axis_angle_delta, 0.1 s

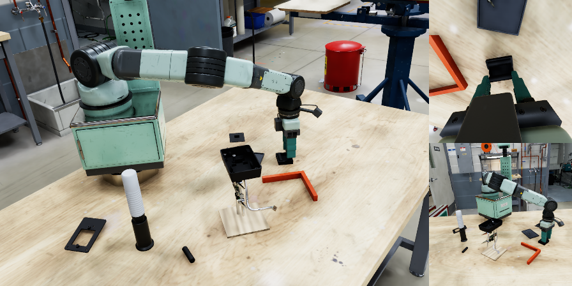R 42 533 39, 5 0 -100, -100 3 -5, 48. Camera 1174 269 727, -87 2 -49, 7 99 -9

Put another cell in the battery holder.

position: -0.1 -0.1 -0.4; gripper: 4.6
